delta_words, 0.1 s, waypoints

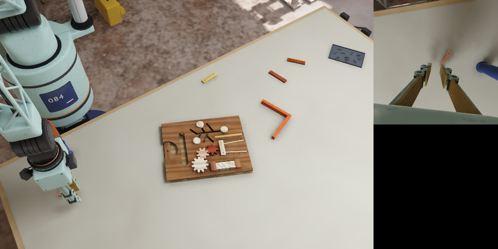R -389 1037 414, 1 100 -3, -30 3 95, 32. Base. Camera 1103, -1 83 55, 100 1 0

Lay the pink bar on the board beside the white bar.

R left 18 down 7 away 9 cw 10 tipright 1 B500499500
